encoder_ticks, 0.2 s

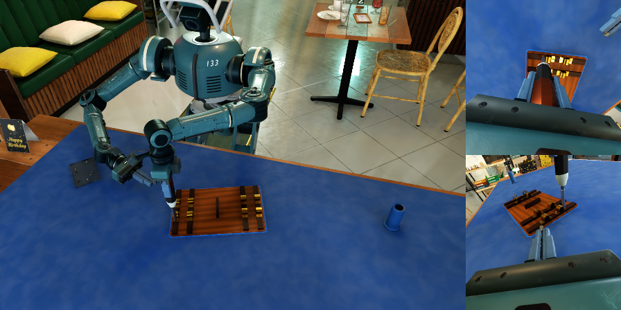R joints 49 47 -68 94 -45 37 -81, 486 -57 822, 16 94 -29, 99 -17 1, 2. L joints 98 13 -93 59 -83 93 -30, 579 83 920, 0 0 -100, -97 -25 0, 30. Torso joints 294. Base. Camera 1201 518 1663, -72 -26 -64, -32 95 -3
2611,2588,1271,3121,1538,2469,1128,2,3162,2201,989,2714,1102,3105,1705,30,294,0,0,2048

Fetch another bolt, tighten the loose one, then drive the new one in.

2611,2588,1271,3121,1538,2469,1129,0,3163,2201,989,2714,1103,3106,1722,0,294,0,0,2048
